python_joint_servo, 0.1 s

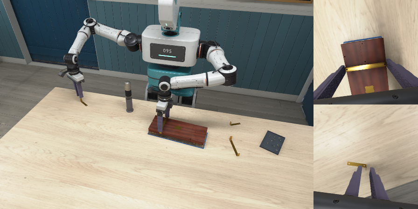R joints 53 108 -70 110 -85 72 33, 279 -544 56, 0 1 -100, -50 -86 -1, 22. L joints 94 21 -101 104 -89 80 -13, 406 43 60, 1 0 -100, -99 10 -1, 116. Torso joints 289. Base. Camera 1334 226 938, -76 -18 -62, -24 97 0
right.servo_j([0.920, 1.887, -1.218, 1.922, -1.477, 1.252, 0.582])
right.gripper.move(0.022)
left.servo_j([1.646, 0.363, -1.768, 1.811, -1.546, 1.388, -0.235])
left.gripper.move(0.116)
torso.move(0.289)
base.move(0.000, 0.000, 0.000)

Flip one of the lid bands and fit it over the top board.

left.servo_j([1.641, 0.362, -1.772, 1.810, -1.552, 1.383, -0.234])
left.gripper.move(0.106)
